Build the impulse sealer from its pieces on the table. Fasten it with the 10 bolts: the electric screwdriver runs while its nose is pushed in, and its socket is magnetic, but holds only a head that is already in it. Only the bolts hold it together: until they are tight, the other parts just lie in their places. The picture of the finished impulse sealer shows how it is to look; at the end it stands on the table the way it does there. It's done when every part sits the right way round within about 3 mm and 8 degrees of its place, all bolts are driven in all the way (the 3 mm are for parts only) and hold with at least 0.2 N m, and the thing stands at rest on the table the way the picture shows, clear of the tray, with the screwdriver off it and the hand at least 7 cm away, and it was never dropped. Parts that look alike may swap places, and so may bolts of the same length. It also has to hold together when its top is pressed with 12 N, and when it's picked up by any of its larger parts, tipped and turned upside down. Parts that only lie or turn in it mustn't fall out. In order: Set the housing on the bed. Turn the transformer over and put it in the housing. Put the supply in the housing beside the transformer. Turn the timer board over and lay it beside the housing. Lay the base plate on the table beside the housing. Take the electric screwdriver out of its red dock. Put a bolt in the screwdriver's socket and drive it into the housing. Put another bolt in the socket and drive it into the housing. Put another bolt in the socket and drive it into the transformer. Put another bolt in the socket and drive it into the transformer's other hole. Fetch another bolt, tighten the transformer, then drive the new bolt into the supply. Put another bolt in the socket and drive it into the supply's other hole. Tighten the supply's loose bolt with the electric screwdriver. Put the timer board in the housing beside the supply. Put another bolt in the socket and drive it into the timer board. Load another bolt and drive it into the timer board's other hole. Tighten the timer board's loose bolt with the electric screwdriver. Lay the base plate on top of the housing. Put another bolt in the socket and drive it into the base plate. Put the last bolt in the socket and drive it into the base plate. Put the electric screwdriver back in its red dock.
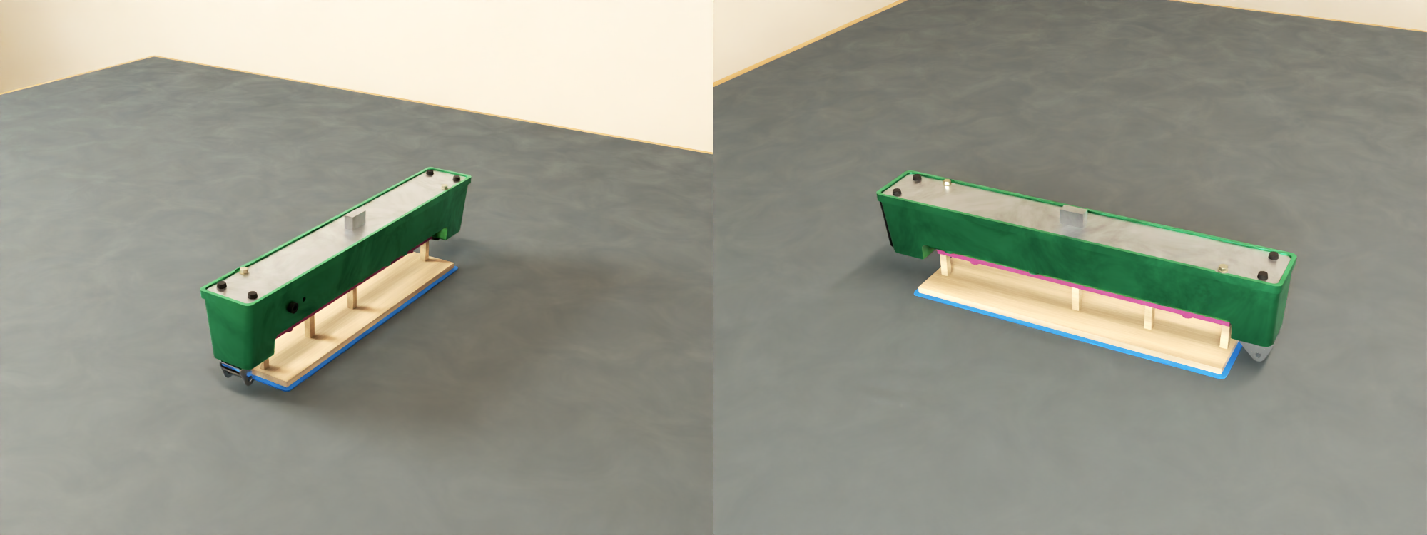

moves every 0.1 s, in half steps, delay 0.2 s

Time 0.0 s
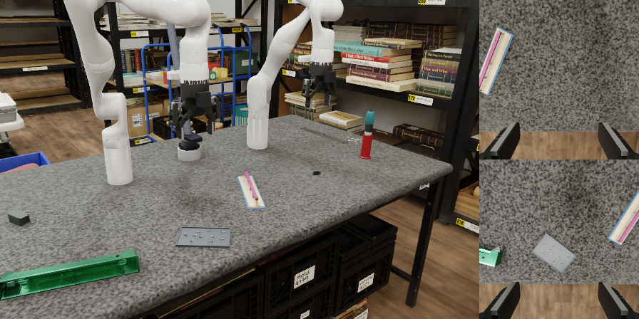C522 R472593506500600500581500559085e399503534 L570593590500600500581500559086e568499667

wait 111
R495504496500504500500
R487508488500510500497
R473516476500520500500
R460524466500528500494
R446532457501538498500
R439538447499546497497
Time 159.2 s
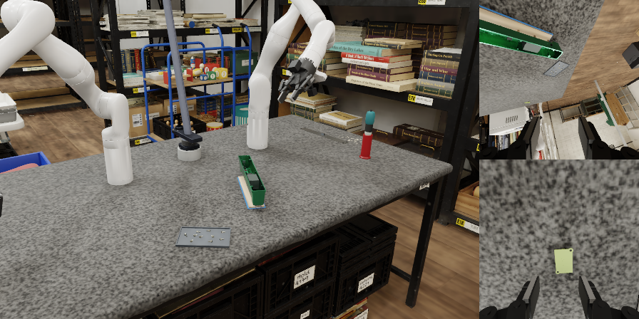C522 R337643465495599510414501449047e366518517 L541582574452559434566474429046e560494691

R502500501500500500500
hold
hold
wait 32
R497500501494498498500
R495500507490496494500
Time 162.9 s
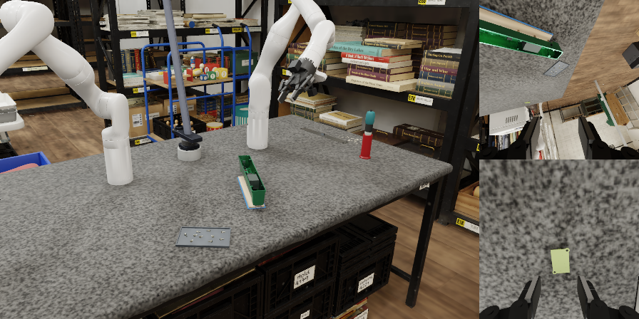C522 R336643465495599510413500450044e366519517 L541582574452559435566474429046e560494691

R488498513481494488500
R490498515476492486500
R488498514479494487500
R495498507485496490500
R497498503
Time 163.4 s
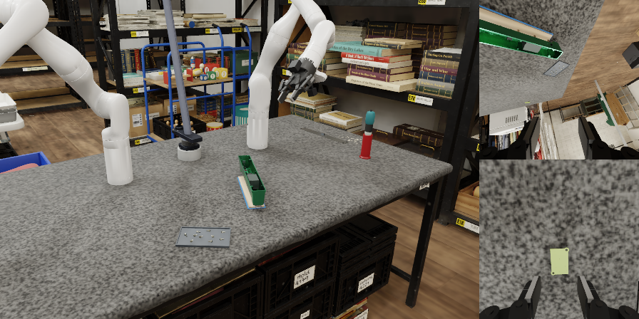C522 R334643467501600498416500446044e359515525 L541582574452559434566474429046e560494691

hold
hold
hold
R498500499
hold
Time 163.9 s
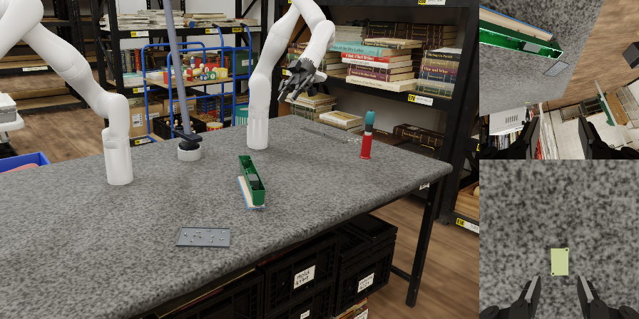C522 R333643468506599491417500445044e354513529 L541582574452559435566474429046e560494691

hold
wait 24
R500502500
R500514500
R500530500
R503542499
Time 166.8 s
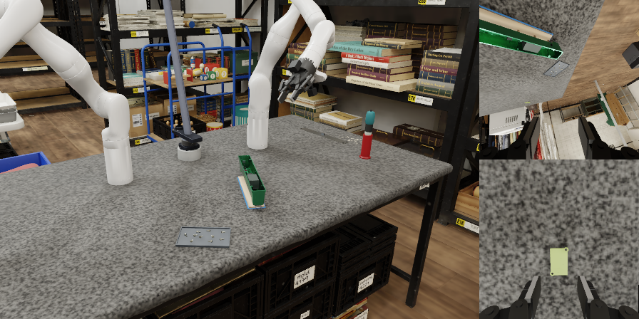C522 R333643468506599491417500445044e354513529 L541582574452559435566474429046e560494691

R503542497
R505542498
R503538497
R502532496
R501526498
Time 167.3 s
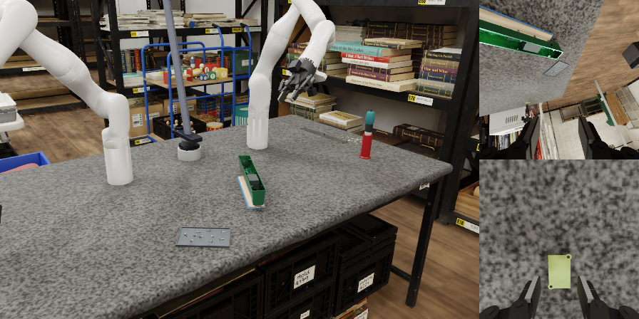C522 R334654467506599491417501445044e352518525 L541582574452559435566474429046e560494691

R501518498
R501510498
R501504498
R500502500
hold
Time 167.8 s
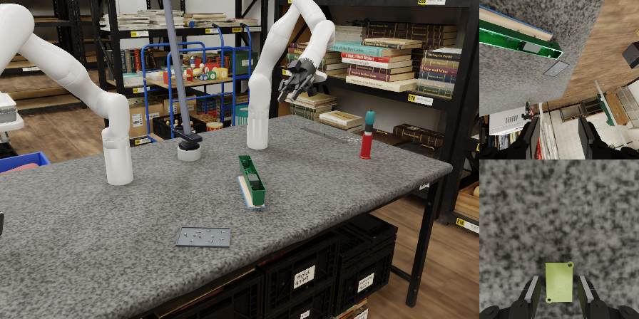C522 R334659467506599491417500445044e350521522 L541582574452559435566474429046e560494691

R498498499500498500460
R500498500500498500460
R500500500500500500460
R500500500500502500466
hold
hold
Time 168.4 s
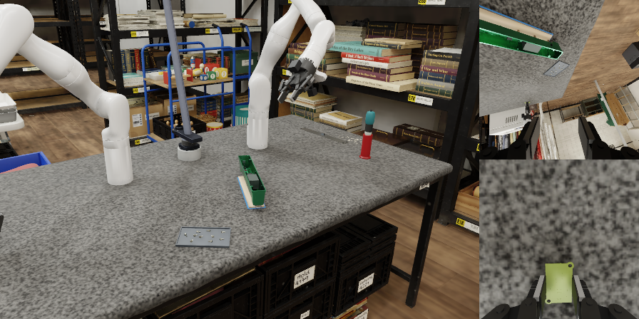C522 R334659467506599491417500444030e350521522 L541582574452559435566474429046e560494691

hold
hold
hold
hold
R507518505503498499500
hold
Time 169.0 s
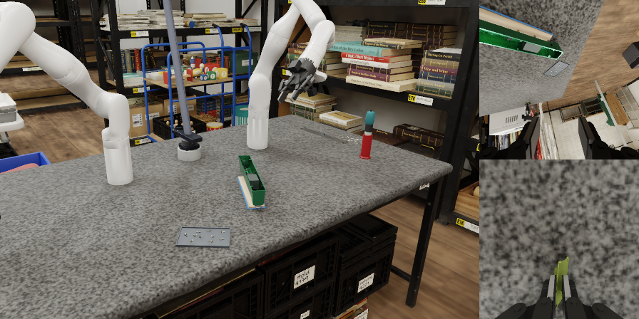C522 R333657466505599490416499445007e351520523 L541582574452559435566474429046e560494691

hold
hold
hold
hold
hold
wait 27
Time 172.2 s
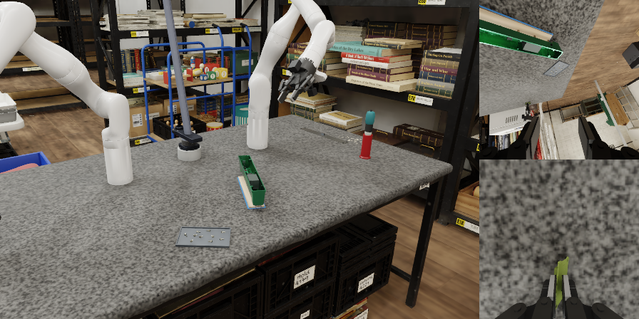C522 R333657466505599490417498445007e351520523 L541582574452559435566474429046e560494691

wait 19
R504516506
R503510503
R499504502503500497515
R499504502503500499505
hold
R501500498
R501498498500500500504
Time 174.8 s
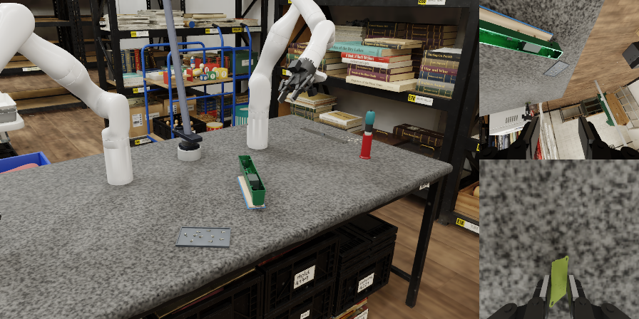C522 R333657466506599491417500445012e351521522 L541582574452559435566474429046e560494691

R500500500
hold
hold
R500500500500500500505
R500502500
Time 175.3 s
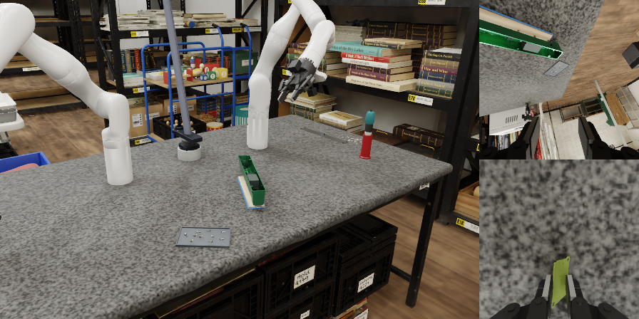C522 R333657466506599491417500445016e351521522 L541582574452559435566474429046e560494691

R501502498500500500506
R500504500
R500502500500500500505
R502502501
R502502501500500500506
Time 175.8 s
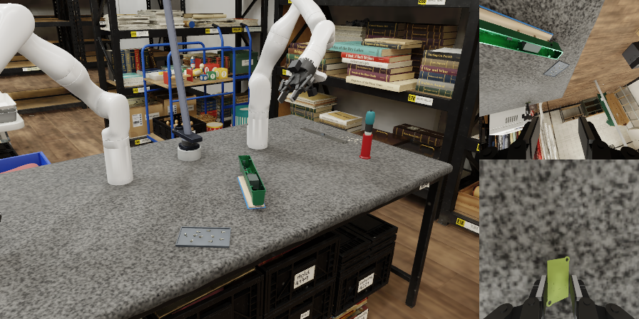C522 R333658466506599491417500445031e351521522 L541582574452559435566474429046e560494691

R502502501
R502502501500500500507
hold
R500500500500500500507
R499500502
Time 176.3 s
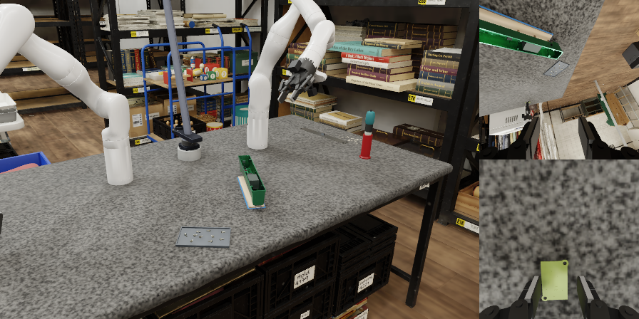C522 R334658466506599491417500445044e351521522 L541582574452559435566474429046e560494691

hold
hold
R501498498
hold
R501498498500498500505
hold
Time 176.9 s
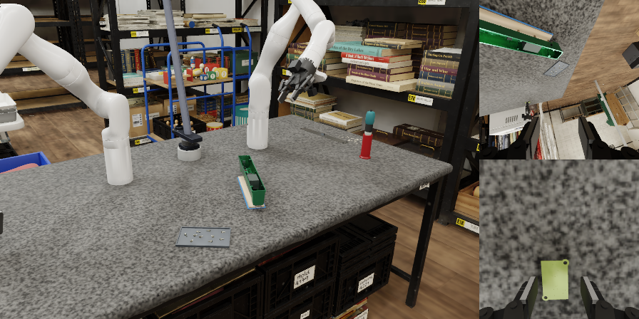C522 R334658466506599491417500445051e351521522 L541582574452559435566474429046e560494691

hold
hold
R499500502500500500497
hold
R500500500
